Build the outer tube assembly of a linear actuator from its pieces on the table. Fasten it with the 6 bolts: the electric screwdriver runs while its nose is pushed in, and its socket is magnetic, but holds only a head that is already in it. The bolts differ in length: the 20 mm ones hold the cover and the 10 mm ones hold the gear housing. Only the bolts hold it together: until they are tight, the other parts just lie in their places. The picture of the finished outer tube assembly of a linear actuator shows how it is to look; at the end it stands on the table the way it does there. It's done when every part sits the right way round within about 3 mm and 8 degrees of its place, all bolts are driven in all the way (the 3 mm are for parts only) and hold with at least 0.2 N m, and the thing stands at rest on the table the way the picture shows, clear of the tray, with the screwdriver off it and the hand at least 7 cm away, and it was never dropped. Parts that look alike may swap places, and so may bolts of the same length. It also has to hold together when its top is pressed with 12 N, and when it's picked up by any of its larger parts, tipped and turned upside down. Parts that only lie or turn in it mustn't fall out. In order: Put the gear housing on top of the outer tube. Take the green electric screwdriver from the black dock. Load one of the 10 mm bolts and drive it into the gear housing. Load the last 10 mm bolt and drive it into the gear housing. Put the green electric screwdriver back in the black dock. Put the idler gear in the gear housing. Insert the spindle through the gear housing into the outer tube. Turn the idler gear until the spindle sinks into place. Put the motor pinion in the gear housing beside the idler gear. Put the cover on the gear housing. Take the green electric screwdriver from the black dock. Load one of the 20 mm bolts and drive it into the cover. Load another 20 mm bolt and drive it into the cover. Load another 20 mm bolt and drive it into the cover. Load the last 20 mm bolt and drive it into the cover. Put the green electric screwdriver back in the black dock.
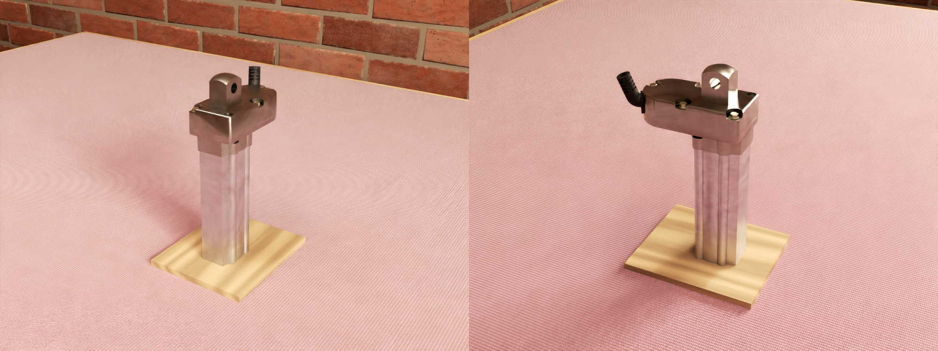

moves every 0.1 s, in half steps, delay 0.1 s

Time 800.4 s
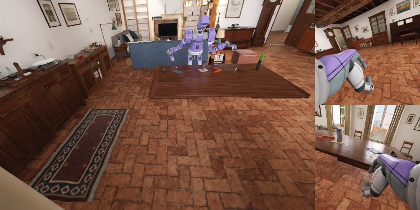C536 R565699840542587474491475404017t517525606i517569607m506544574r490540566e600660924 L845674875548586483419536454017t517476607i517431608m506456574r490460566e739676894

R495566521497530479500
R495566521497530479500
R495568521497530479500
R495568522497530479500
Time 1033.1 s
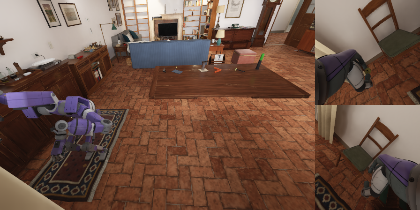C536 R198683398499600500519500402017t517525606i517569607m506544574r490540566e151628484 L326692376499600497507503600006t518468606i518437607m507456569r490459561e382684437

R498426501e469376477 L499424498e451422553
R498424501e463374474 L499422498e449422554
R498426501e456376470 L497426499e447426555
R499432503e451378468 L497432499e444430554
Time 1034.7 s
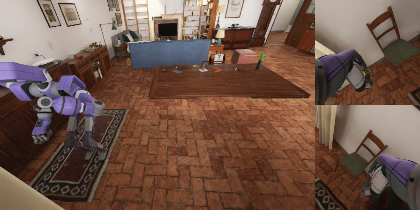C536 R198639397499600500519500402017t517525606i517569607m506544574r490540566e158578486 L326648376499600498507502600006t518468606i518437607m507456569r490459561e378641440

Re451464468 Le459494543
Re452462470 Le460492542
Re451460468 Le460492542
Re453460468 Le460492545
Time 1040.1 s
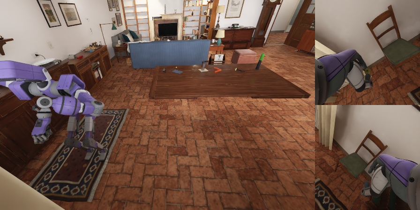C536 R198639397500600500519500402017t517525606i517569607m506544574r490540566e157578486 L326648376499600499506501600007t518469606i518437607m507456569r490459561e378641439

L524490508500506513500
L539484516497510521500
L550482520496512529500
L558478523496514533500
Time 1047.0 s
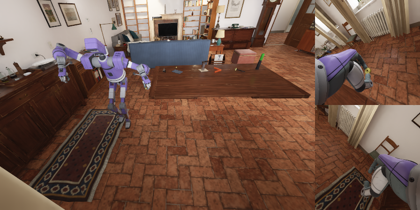C536 R265639557500600500519500402017t517525606i517569607m506544574r490540566e222577642 L462671557500600500441500581006t518468606i518438607m507456569r490459561e454653641

B428524501
B428524501
B429524500
B429524500
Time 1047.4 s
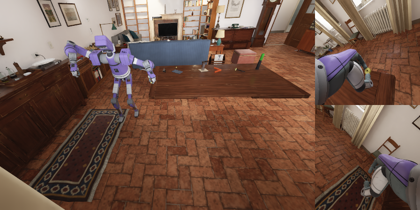C536 R278639588500600500519500402017t517525606i517569607m506544574r490540566e235577673 L475671588500600500441500581006t518468606i518438607m507456569r490459561e467653672

B431523500
B430523500
B432522500
B433522500
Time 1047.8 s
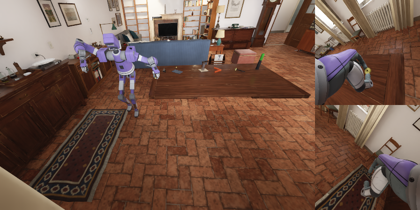C536 R289639617500600500519500402017t517525606i517569607m506544574r490540566e247577702 L487671617500600500441500581006t518468606i518438607m507456569r490459561e479653701

B436521500
B437521501
B439521501
B442520500
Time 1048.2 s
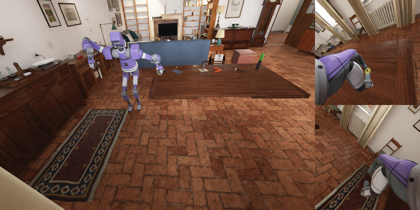C536 R300639643500600500519500402017t517525606i517569607m506544574r490540566e258577729 L498671644501600500441500580006t518468606i518438607m507456569r490459561e490653728

B446518500
B448517500
B450517500
B453516500
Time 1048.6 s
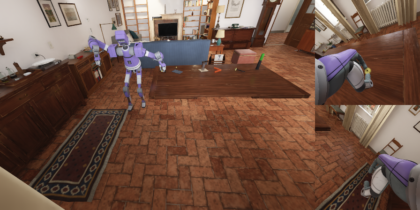C536 R310639666500600500519500402017t517525606i517569607m506544574r490540566e268577752 L507671666500600500441500581006t518468606i518438607m507456569r490459561e499653752

B455515500
B458513500
B461513500
B464512500
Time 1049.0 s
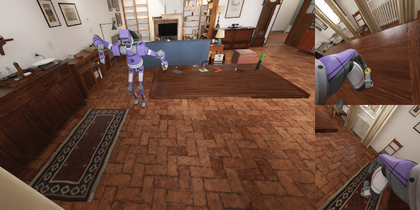C536 R317639685500600500519500402017t517525606i517569607m506544574r490540566e275577771 L515671685500600500441500581006t518468606i518438607m507456569r490459561e507653771

B468511500
B471510500
B474508500
B478507500
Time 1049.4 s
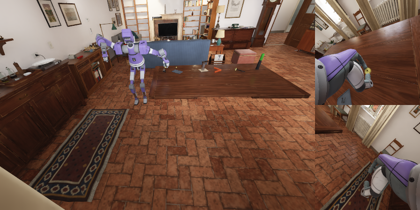C536 R323639698500600500519500402017t517525606i517569607m506544574r490540566e281577785 L520671698500600500441501581006t518468606i518438607m507456569r490459561e513653785

B481506501
B485505501
B489504500
B493503499
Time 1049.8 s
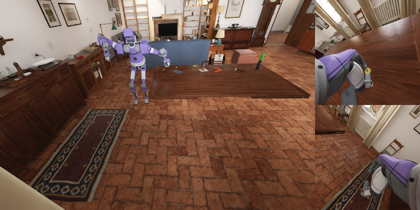C536 R326639705500600500519500402017t517525606i517569607m506544574r490540566e284577793 L523671706500600500441501580006t518468606i518438607m507456569r490459561e516653793

B496501500
hold
hold
hold
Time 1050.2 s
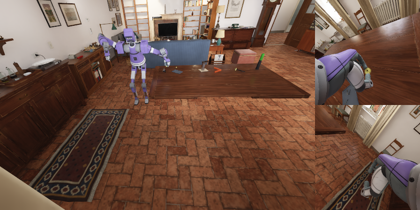C536 R326639707500600500519500402017t517525606i517569607m506544574r490540566e285577795 L524671707500600500441500580006t518468606i518438607m507456569r490459561e517654795

hold
hold
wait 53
L500506500
L503522501
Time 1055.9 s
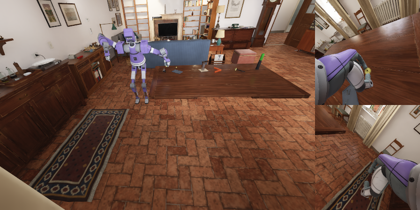C536 R326639707500600500519500402017t517525606i517569607m506544574r490540566e285577795 L524671707500600500441501580006t518468606i518438607m507456569r490459561e517653795

L503542501498500501500
L504564500
L505582502497500504500
L507592501
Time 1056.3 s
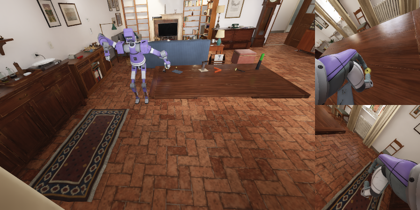C536 R326639707500600500519500402017t517525606i517569607m506544574r490540566e285577795 L524681707500600499441501580006t518468606i518438607m507456569r490459561e515658797

L507590501496500502500
L504578503
L501560502
L500542500
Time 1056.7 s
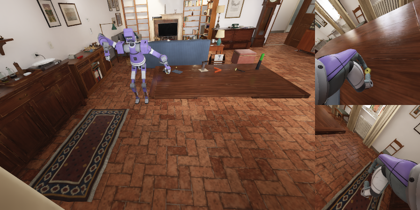C536 R326639707500600500519500402017t517525606i517569607m506544574r490540566e285577795 L525699707498600498441501580006t518468606i518438607m507456569r490459561e510666802

L500526500
hold
hold
hold
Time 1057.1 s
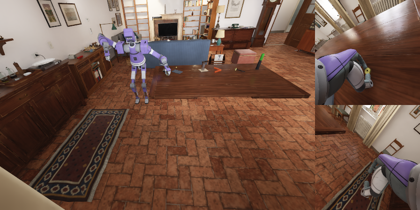C536 R326639707500600500519500402017t517525606i517569607m506544574r490540566e285577795 L526704707498600497441501580006t518468606i518438607m507456569r490459561e508668803

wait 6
L500502500
hold
L500504500
L499504498
L499504498
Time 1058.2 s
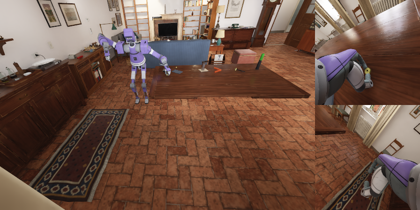C536 R326639707500600500519500402017t517525606i517569607m506544574r490540566e285577795 L525704707498600497441501580006t518468606i518438607m507456569r490459561e508668803

L500502500
L501502502
L500504500
L500504500
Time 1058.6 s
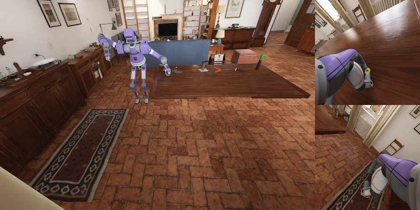C536 R326639707500600500519500402017t517525606i517569607m506544574r490540566e285577795 L525705707498600497441501580006t518468606i518438607m507456569r490459561e508668803

L500504500
hold
L500504500
L500500500i500501500
hold
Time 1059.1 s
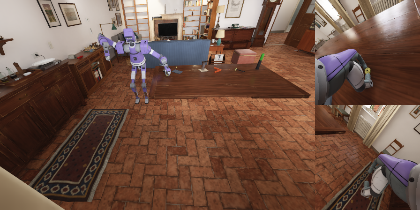C536 R326639707500600500519500402017t517525606i517569607m506544574r490540566e285577795 L525705707498600497441501581006t518468606i518438607m507456569r490459561e508668803

hold
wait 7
Lt500499500i500501500
Lt500501500i500499500
hold
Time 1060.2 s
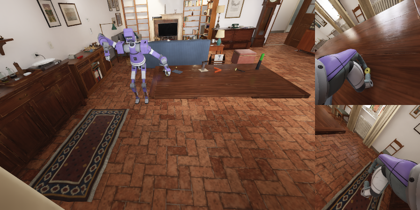C536 R326639707500600500519500402017t517525606i517569607m506544574r490540566e285577795 L525705707498600497441501580006t518468606i518437608m507456569r490459561e508668803

Lt500502500i500498500
Lt500503501i500498500
Lt500504500i500496500
Lt499506500i499494500m500500502r500500502
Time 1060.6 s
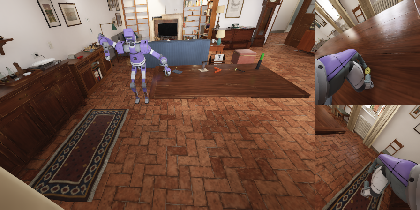C536 R326639707500600500519500402017t517525606i517569607m506544574r490540566e285577795 L525705707498600497441501580010t518471606i518435607m507456569r490459561e508668803

Lt499506500i499496500m500500504r500501503
Lt499503500r500501504
Li500499500m500500503
hold
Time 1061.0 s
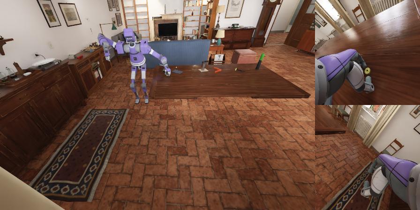C536 R326639707500600500519500402017t517525606i517569607m506544574r490540566e285577795 L525705707498600497441501580018t517476606i517431607m507457573r490460564e508668803

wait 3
L504490504
L514476511t501499500
L521466516
L523464515
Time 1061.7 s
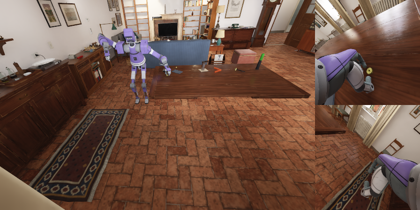C536 R326639707500600500519500402017t517525606i517569607m506544574r490540566e285577795 L527703708498600497441501580018t517476606i517430607m507457574r490460566e508668804

L516472510
L507486505
hold
hold
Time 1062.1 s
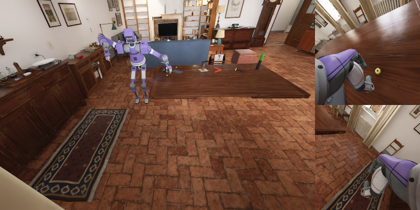C536 R326639707500600500519500402017t517525606i517569607m506544574r490540566e285577795 L530697711498600497441501580017t517475606i517430607m507457574r490460566e510666805

hold
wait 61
L500486500
L500468500
L496448497501502502500
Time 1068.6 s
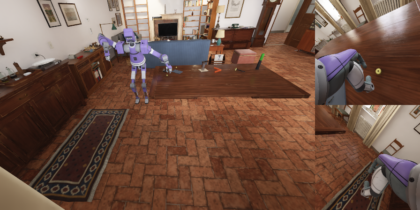C536 R326639707500600500519500402017t517525606i517569607m506544574r490540566e285577795 L530695711498600497441501580017t517475606i517430607m507457574r490460566e510665805

L489432492499502503500
L466436477498508505500
L440454460498514510500
L425472452499518512500
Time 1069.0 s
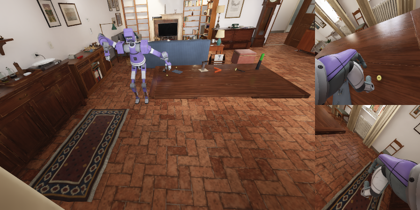C536 R326639707500600500519500402017t517525606i517569607m506544574r490540566e285577795 L527684709496600497443501582017t517475606i517430607m507457574r490460566e513661801

L421480452499518512500
L419478453496520511500
L420474455495520509500
L418468456497522508500
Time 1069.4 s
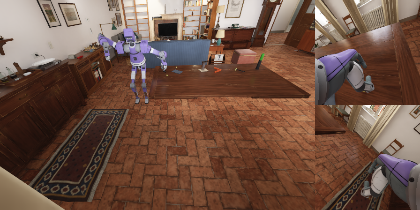C536 R326639707500600500519500402017t517525606i517569607m506544574r490540566e285577795 L508678697488599496456498590017t517475606i517430607m507457574r490460566e516655792

L417462458496524506500
L417458463496524504500
L415454468497524504500
L416450475498524501500
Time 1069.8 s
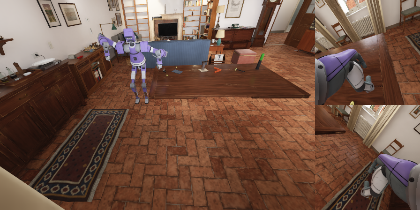C536 R326639707500600500519500402017t517525606i517569607m506544574r490540566e285577795 L492671689484599497470498595017t517475606i517430607m507457574r490460566e518645781

L417446481498524496500
L417442485497524495500
L420436491498526492500
L428434498498526487500
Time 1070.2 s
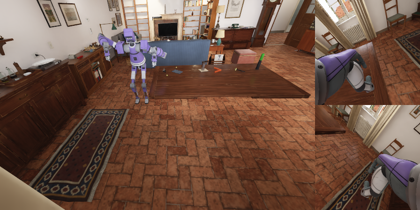C536 R326639707500600500519500402017t517525606i517569607m506544574r490540566e285577795 L473658685487599499489500599017t517475606i517430607m507457574r490460566e514645767

L439436503498522483500
L453446505499516485500
L467460505499512489500e481478462
L484478503499508494500
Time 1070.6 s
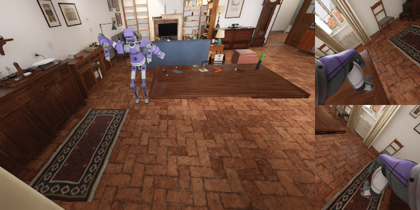C536 R326639707500600500519500402017t517525606i517569607m506544574r490540566e285577795 L462646685497600499503501600017t517475606i517430607m507457574r490460566e507643752

hold
hold
hold
L500500500
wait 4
B497500500
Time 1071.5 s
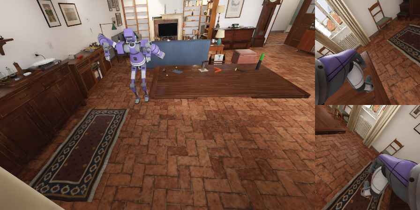C536 R326639707500600500519500402017t517525606i517569607m506544574r490540566e285578795 L460643685500600499506501600017t517475606i517430607m507457574r490460566e506641750

B490502500
B481503500
B471505500
B461507500
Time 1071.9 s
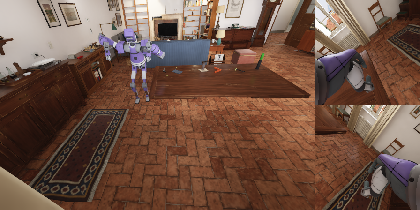C536 R328639712500600500519500402017t517525606i517569607m506544574r490540566e286578799 L461644690500600500506501600017t517475606i517430607m507457574r490460566e507641754

L500498504500500500500 B453508500
B446509500
B440510500
B436511500
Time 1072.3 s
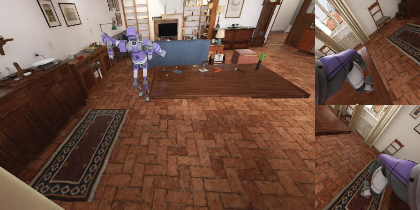C536 R332639732500600500519500402017t517525606i517569607m506544574r490540566e290578818 L466644711500600500506500600017t517475606i517430607m507457574r490460566e511641772

B432511500
B432511500
B432511500
B434511500
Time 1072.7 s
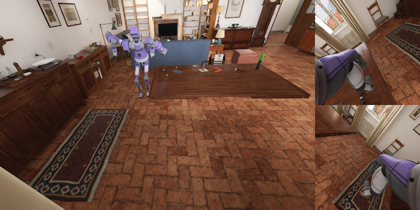C536 R338639758500600500519500402017t517525606i517569607m506544574r490540566e297578846 L472644737500600500506500600017t517475606i517430607m507457574r490460566e518641801

B435511499
B440510499
B445509500
B452508500
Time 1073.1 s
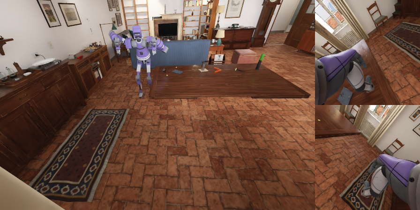C536 R345639788500600500519500402017t517525606i517569607m506544574r490540566e303578874 L479643767500600499507501600017t517475606i517430607m507457574r490460566e524641828

B460507500
B468505500
B478504500
B488502500
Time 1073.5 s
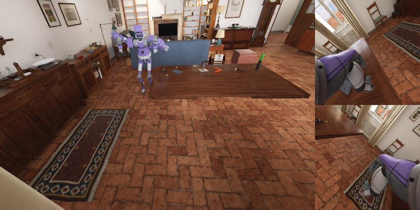C536 R349639803500600500519500402017t517525606i517569607m506544574r490540566e308578891 L482643782500600499507501600017t517475606i517430607m507457574r490460566e528641846

B497501500
B501504500
B502508500
B502513500
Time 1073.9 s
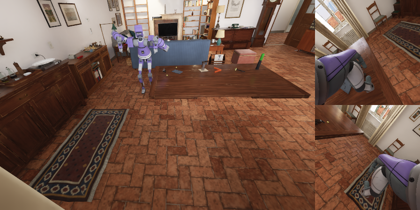C536 R350639805500600500519500402017t517525606i517569607m506544574r490540566e309578894 L483643784500600500507500600017t517475606i517430607m507457574r490460566e529641848

B503518500
B503523500
B504526500
B505529500
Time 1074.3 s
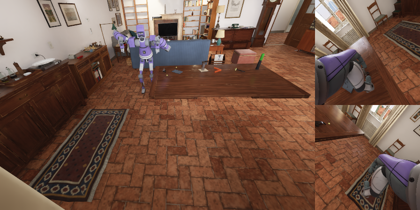C536 R357639804500600500519500402017t517525606i517569607m506544574r490540566e316578892 L490643782500600499507501600017t517475606i517430607m507457574r490460566e536641846

B505532500
B505535501
B506537501
B507537500
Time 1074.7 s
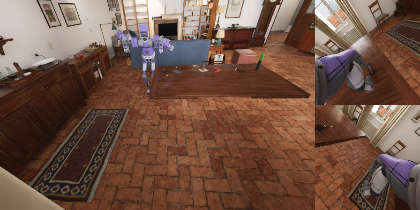C536 R373639800500600500519500402017t517525606i517569607m506544574r490540566e329578889 L506643779500600500506501600017t517475606i517430607m507457574r490460566e550641844

B507538500
B506538500
B506537500
B506536500
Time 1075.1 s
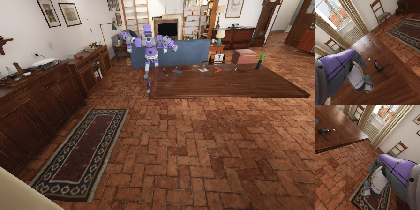C536 R389639796500600500519500402017t517525606i517569607m506544574r490540566e345578885 L522644775500600500506500600017t517475606i517430607m507457574r490460566e566641840

B506535500
B506532500
B505529500
B504526500
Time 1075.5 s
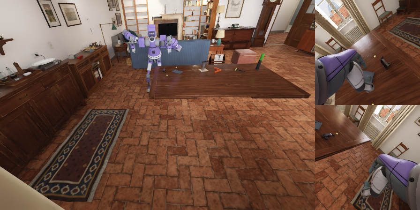C536 R403639793500600500519500402017t517525606i517569607m506544574r490540566e360578882 L537644772500600500506500600017t517475606i517430607m507457574r490460566e581641836

B504522500
B503518500
B503514500
B502509500
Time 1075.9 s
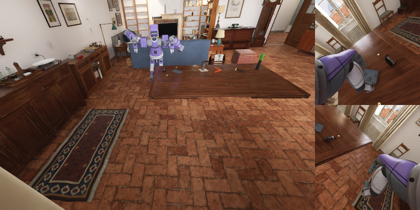C536 R412639791500600500519500402017t517525606i517569607m506544574r490540566e370578879 L545644769500600500506500600017t517475606i517430607m507457574r490460566e590641834

hold
B500503500
B502506500
B505513500
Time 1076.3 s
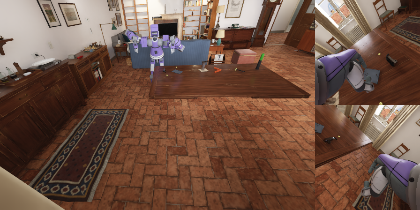C536 R413639790500600500519500402017t517525606i517569607m506544574r490540566e372578879 L547643769500600499506501600017t517475606i517430607m507457574r490460566e593641833

B507519500
B509524500
B510528500
B512531500
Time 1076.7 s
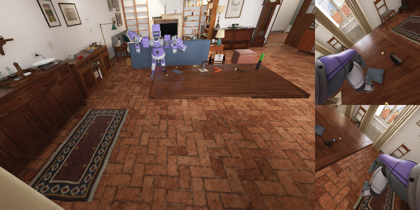C536 R422639786500600500519500402017t517525606i517569607m506544574r490540566e379578876 L555643765500600499506501600017t517475606i517430607m507457574r490460566e600641830

B513535500
B513537500
B513536500
B513536500
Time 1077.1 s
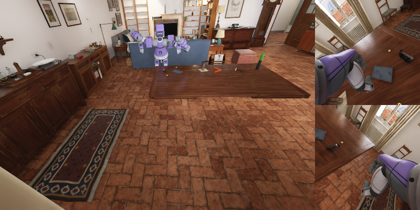C536 R437639780500600500519500402017t517525606i517569607m506544574r490540566e393578869 L570644759500600500506500600017t517475606i517430607m507457574r490460566e614641824

B513535500
B512533500
B511530500
B510525500
